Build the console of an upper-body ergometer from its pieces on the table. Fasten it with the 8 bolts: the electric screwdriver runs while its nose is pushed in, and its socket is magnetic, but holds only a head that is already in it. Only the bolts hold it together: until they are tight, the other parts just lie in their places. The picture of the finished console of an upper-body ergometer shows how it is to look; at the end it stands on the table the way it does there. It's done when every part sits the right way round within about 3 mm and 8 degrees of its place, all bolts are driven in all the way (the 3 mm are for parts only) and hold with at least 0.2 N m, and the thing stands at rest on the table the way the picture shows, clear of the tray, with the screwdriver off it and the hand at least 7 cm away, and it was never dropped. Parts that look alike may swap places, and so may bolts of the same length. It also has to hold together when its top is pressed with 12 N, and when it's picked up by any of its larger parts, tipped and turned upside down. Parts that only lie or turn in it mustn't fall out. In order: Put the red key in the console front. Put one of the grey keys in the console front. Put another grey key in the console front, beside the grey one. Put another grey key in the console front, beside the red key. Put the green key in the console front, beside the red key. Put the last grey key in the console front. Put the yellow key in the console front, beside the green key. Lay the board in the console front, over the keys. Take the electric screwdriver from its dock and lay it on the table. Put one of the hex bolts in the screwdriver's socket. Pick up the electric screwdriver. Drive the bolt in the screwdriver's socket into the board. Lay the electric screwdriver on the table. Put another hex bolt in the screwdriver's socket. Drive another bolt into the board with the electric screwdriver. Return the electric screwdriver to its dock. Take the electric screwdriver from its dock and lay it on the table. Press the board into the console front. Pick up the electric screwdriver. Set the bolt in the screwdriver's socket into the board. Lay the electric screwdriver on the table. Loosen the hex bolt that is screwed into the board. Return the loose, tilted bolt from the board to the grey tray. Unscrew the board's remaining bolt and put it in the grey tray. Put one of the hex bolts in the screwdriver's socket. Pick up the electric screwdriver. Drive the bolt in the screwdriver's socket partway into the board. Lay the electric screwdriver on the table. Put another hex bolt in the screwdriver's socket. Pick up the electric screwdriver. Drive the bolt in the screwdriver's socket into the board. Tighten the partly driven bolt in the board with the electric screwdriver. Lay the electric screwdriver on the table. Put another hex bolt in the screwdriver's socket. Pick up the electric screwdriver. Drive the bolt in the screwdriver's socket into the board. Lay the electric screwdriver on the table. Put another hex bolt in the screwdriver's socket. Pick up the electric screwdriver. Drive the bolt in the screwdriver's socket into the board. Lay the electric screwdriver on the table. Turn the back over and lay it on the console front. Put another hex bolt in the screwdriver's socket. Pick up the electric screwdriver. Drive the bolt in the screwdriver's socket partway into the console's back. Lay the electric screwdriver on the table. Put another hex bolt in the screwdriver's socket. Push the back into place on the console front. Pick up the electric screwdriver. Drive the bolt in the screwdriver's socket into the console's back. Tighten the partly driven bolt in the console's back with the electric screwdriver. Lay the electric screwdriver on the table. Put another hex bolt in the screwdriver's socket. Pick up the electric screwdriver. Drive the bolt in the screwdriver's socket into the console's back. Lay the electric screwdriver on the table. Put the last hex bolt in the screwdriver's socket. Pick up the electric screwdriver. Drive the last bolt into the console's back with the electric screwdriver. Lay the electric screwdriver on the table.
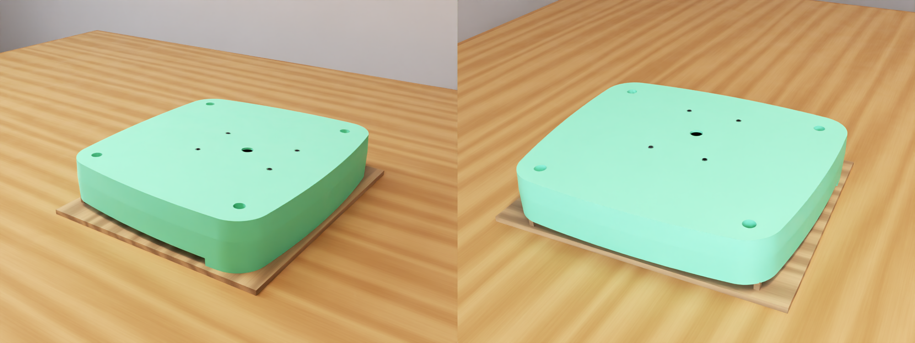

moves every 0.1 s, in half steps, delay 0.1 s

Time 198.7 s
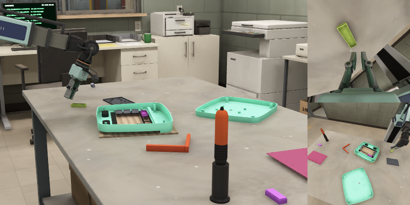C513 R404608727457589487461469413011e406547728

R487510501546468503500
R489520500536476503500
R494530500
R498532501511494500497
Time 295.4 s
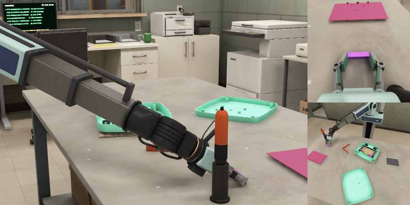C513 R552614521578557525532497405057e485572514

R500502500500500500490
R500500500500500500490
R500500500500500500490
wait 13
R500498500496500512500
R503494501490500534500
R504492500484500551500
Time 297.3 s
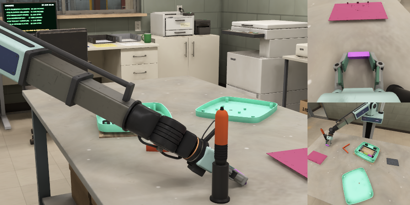C513 R552614521577558525532497405056e485571514

R506490500480502559500
R506490498479502562500
R506490498477502563500
R506492498477502563500
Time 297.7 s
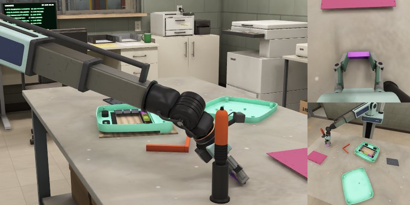C513 R552614521559579519533498406056e498559518

R506494500477502563500
R506496500477502563500
R507498502479500562500
R507500502480500564500
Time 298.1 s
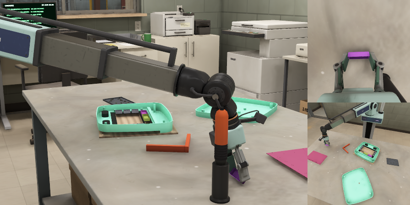C513 R553613521526596507533498406056e517551524

R508502503480500564500
R508504503480502564500
R508506505480500564500
R508508505480500564500
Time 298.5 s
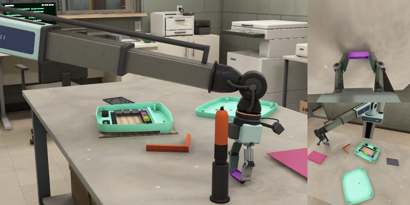C513 R553614521484599493534499406056e539551529

R508510505480500564500
R506510504483500550500
R503506503490500530500
hold
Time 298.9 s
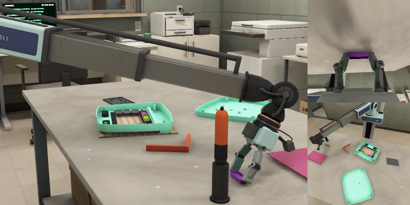C513 R553615521451585482534500406056e559560535

hold
hold
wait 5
R500500500500500500514
hold
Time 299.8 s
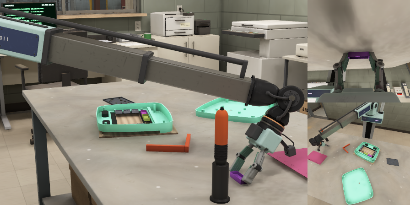C513 R553615521447582480534500406056e561562536

hold
hold
R500496500
R500482500
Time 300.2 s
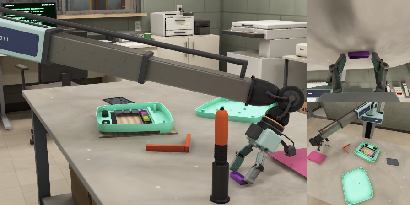C513 R553615521447582480534500406071e561562536

R499468498500496500494
R500464494502482499500
R500470489504464499485
R502482482504446499500
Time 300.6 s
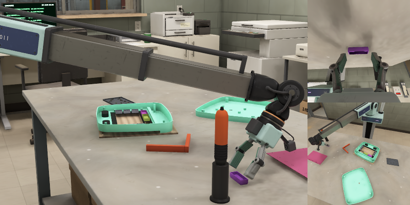C513 R553611521448582479537500407063e561558537

R503490480504436499493
R503496480504432499500
R505496479506430498493
R505496479506428500500
